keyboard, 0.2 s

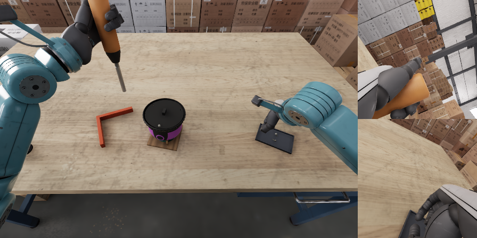R 267 434 336, -17 99 4, 57 7 82, 2, tips 17 35 107, 18 60 108, 6 43 74. L -98 123 385, 93 -32 19, 15 -15 -98, 0, tips 65 -96 78, 20 -28 80, 5 -27 68. Base. Head 0 50. Camera 500, 0 77 64, 100 0 0

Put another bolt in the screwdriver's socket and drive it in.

R> d20 f7 s3 i2 e8 x1
